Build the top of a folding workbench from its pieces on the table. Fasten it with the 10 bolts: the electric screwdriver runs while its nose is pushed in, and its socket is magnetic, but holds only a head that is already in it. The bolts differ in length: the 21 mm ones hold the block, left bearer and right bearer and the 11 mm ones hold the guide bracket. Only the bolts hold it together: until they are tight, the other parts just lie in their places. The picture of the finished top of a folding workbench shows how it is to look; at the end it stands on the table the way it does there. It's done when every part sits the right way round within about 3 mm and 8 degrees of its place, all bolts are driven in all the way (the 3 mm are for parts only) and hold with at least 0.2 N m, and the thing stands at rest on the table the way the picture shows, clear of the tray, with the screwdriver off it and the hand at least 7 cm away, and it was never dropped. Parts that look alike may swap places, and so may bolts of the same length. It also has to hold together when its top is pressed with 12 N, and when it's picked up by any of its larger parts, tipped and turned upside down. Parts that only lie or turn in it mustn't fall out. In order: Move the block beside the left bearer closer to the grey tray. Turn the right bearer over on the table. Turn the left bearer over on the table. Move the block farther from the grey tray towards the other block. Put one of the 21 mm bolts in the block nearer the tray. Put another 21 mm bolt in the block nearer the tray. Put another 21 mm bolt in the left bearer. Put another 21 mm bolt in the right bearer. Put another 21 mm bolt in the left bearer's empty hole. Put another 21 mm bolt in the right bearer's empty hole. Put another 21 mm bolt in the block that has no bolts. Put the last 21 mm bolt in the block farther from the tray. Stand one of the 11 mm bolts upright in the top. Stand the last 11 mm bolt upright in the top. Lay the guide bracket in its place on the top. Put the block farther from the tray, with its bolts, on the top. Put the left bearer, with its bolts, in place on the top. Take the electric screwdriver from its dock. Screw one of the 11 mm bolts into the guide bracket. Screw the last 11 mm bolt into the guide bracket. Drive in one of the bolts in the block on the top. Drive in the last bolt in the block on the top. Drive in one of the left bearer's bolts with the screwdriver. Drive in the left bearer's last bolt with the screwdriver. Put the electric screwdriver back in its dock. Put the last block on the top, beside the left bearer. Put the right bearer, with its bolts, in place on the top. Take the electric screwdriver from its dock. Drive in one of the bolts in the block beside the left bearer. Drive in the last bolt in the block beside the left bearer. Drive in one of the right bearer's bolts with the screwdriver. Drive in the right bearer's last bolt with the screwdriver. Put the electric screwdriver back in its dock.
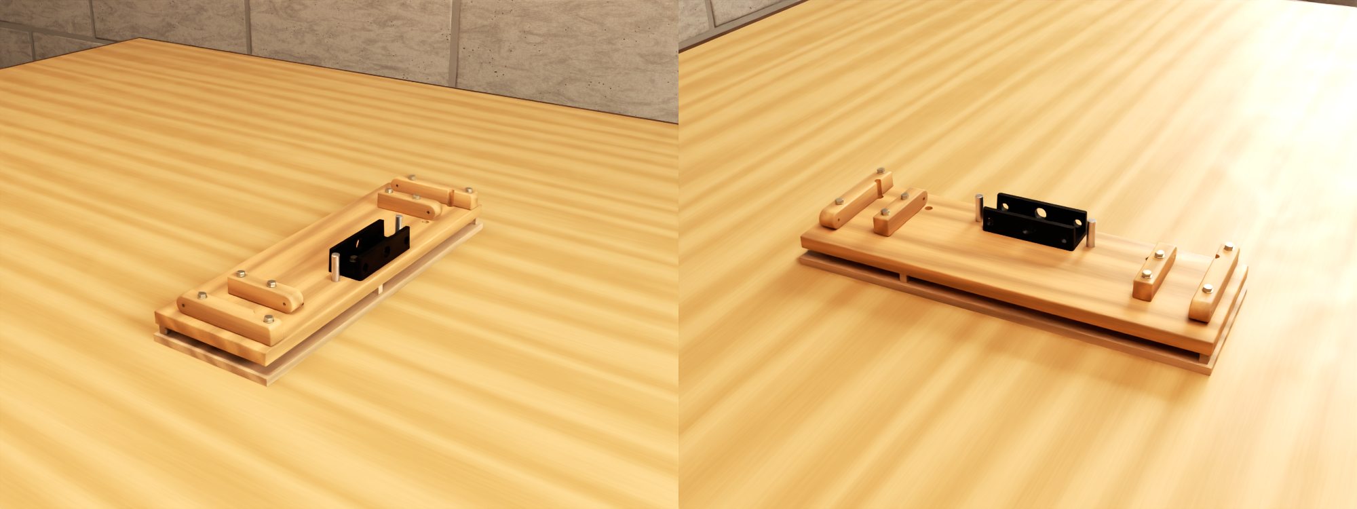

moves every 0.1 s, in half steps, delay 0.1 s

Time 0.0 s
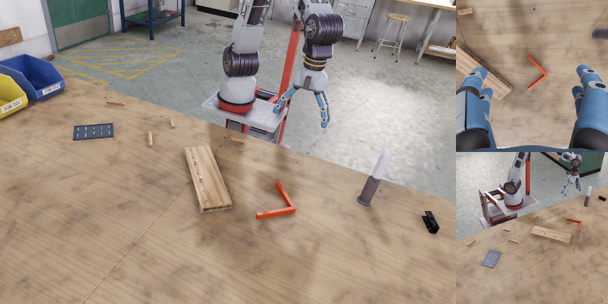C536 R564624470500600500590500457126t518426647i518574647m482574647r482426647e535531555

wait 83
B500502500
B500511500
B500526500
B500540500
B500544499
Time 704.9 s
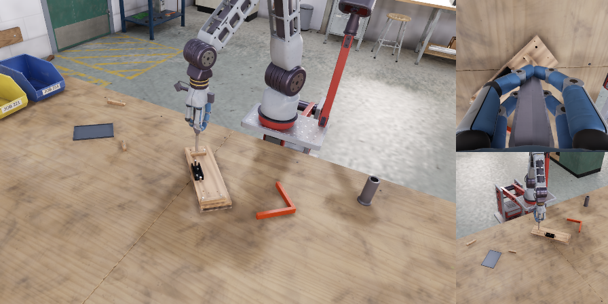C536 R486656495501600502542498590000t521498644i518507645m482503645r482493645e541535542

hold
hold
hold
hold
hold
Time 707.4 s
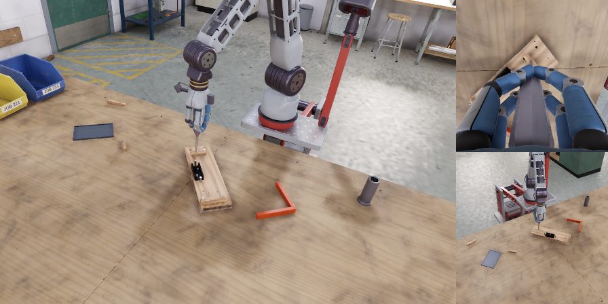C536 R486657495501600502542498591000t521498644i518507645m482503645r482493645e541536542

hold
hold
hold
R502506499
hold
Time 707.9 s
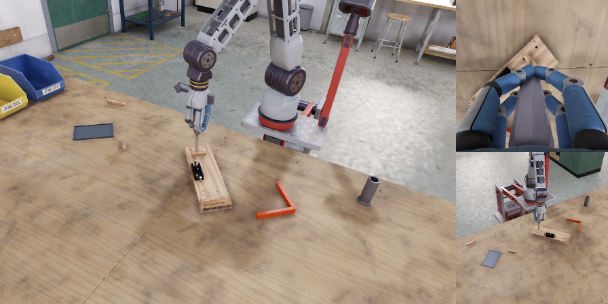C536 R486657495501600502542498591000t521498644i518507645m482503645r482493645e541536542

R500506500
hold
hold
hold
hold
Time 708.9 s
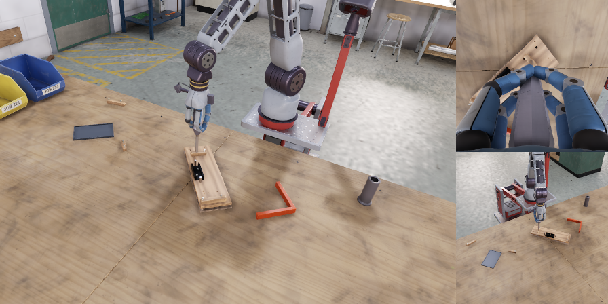C536 R486657495501600502542498591000t521498644i518507645m482503645r482494644e541536542

hold
hold
hold
hold
hold
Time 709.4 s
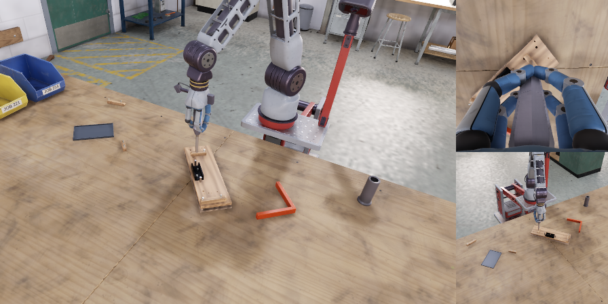C536 R486657495501600502542498591000t521498644i518507645m482503645r482494644e541536542

hold
hold
hold
R498504497502500499500
R495500494505500493500
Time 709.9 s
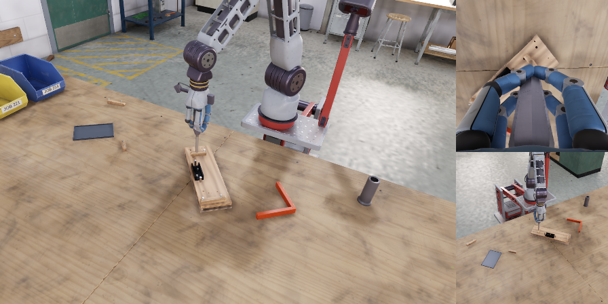C536 R486657495501600502542498591000t521498644i518507645m482503645r482494644e541536542

R489498486511500488500
R482500481519500482500
R477504475523500477500
R472506471524500473500
R471510470526500472500
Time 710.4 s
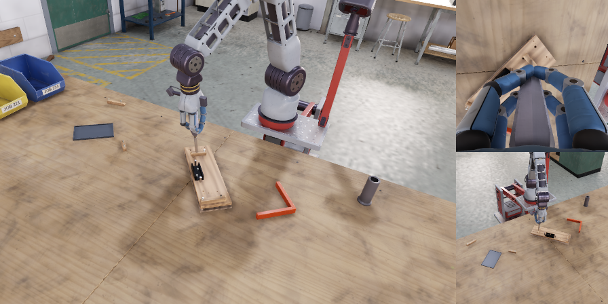C536 R482657491513598514541482589000t521498644i518507645m482503645r482494645e532541534

R472514471527500473500
R476512476523500477500
R484502482516502485500
R495488494505502493500
R507470505495500504500
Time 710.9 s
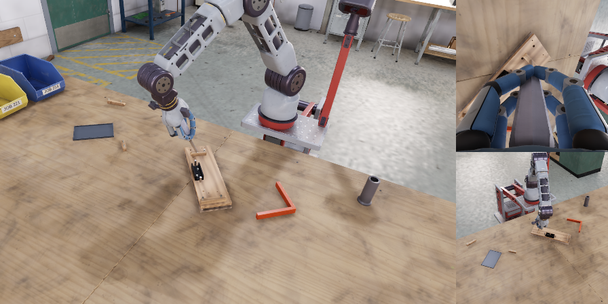C536 R476659486533588534535455582000t521498644i518507645m482503645r482494645e516555519

R513464513489500512500
R514474514486500511500
R518482519482500512500
R525482529474498518500
R539474536467500523500
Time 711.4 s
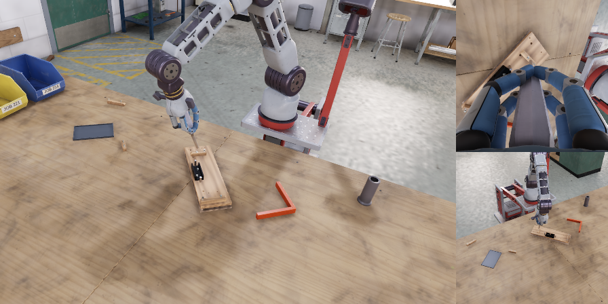C536 R479653488527593525538466586000t521498644i518507645m482503645r482494645e524547527

R548474538467500526500
R550476534474502525500
R546482522485502522500
R534490511494502515500
R520496502
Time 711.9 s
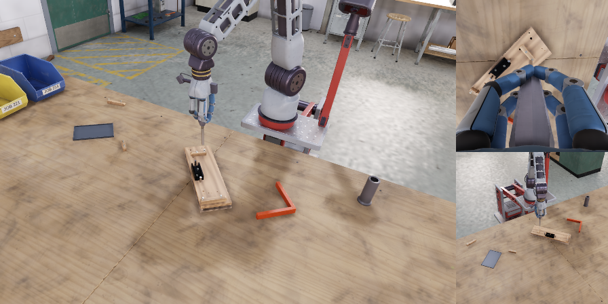C536 R491648496504600501542497591000t521498644i518507645m482503645r482494645e549533548

R508500501500500503500
hold
hold
R499498498
hold
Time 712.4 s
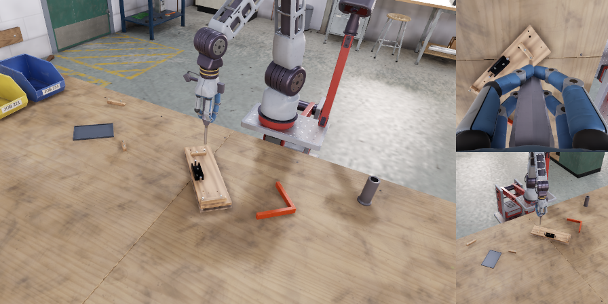C536 R493648496501600501543499591000t521498644i518507645m482503645r482494645e550532549

hold
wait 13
R500500500
R500504500
R498512501
R497518502
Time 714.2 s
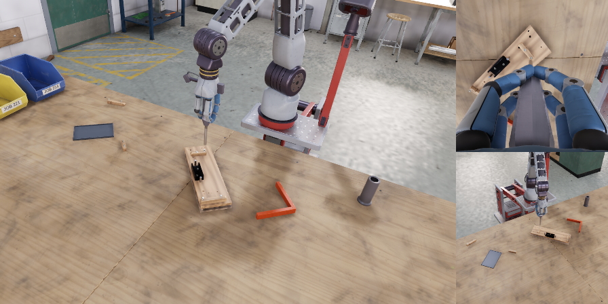C536 R493648496501600501543499590000t521498644i518507645m482503645r482494645e550532549

R497522502
R498518501
R502512499
R502506499
hold
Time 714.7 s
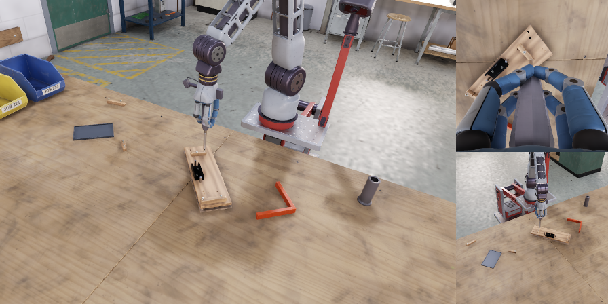C536 R493653496502600501543498590000t521498644i518507645m482503645r482494645e547533547

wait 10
R500500503
R500504503
R498508501e499510498
R500510500
R500498500
